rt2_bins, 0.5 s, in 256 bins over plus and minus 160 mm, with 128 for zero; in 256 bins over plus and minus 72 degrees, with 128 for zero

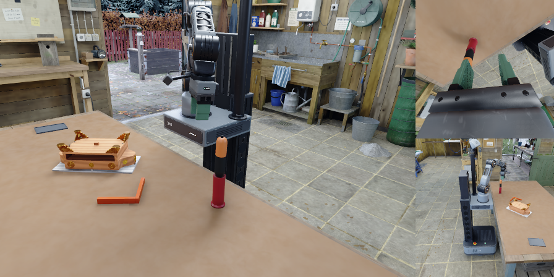R 368 375 296, 5 -5 -100, -43 -90 3, 51. Base. Camera 905 980 549, -64 -67 -39, -73 68 3

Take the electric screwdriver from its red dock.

0 122 184 109 131 132 134 105 128 128 128
